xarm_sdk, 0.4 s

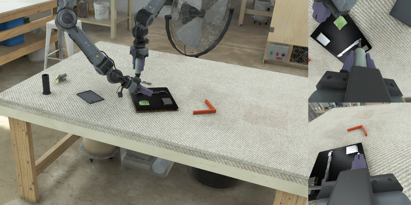R 480 -139 867, 63 63 -46, 70 -71 0, 2. L 335 -60 948, -2 1 -100, -100 0 2, 35. Base. Camera 1470 -1508 1663, -51 73 -45, 80 60 6
right.set_servo_cartesian([480.0, -139.4, 866.6, -179.7, -62.8, 44.5])
right.set_gripper_position(14)
left.set_servo_cartesian([334.6, -60.0, 948.3, 179.0, 0.5, -89.9])
left.set_gripper_position(313)
base.move(0.0, 0.0, 0.0)

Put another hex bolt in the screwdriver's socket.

right.set_servo_cartesian([479.9, -139.7, 866.6, -179.7, -62.8, 44.5])
right.set_gripper_position(1)
left.set_servo_cartesian([335.5, -59.7, 950.7, 180.0, 0.2, -89.8])
left.set_gripper_position(4)
